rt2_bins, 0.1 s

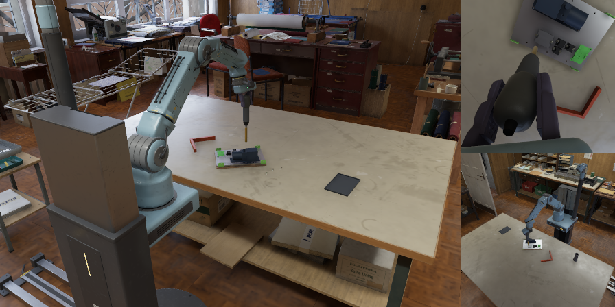R 664 -12 1012, -7 -24 -97, -96 27 1, 34. Base. Camera -697 -812 1543, 75 49 -44, 53 -85 -2

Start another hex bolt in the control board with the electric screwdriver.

0 121 139 127 128 128 116 185 128 128 128
